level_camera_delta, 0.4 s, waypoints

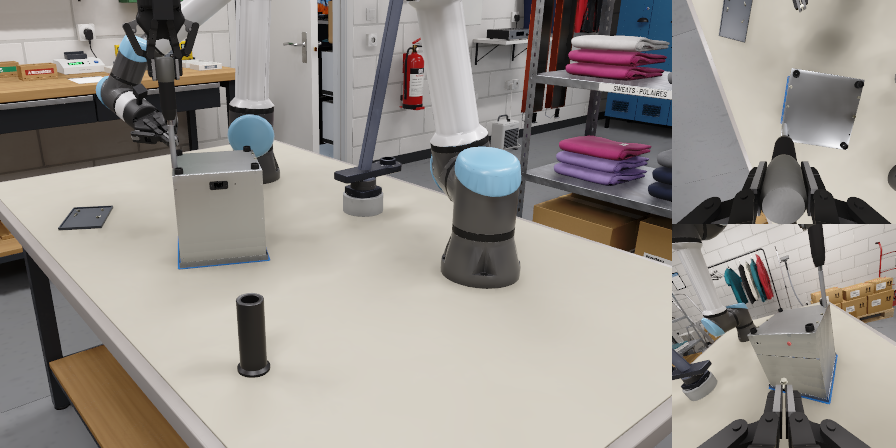R -390 323 1441, 68 29 -68, -74 27 -62, 3. L -314 130 1179, 0 100 -2, 93 1 38, 34. Camera 1275, 0 35 94, 100 0 0

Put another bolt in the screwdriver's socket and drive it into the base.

R506496499502505493501 L500505500500500500491
